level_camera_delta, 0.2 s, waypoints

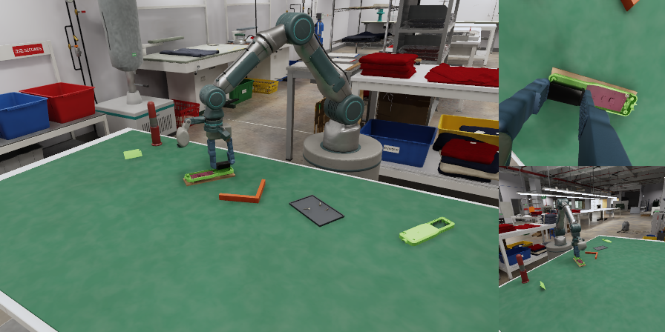R -139 537 1160, -3 100 -2, -93 -3 -38, 53. Base. Camera 588, -1 43 90, 100 2 0

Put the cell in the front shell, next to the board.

R497504500501500500491
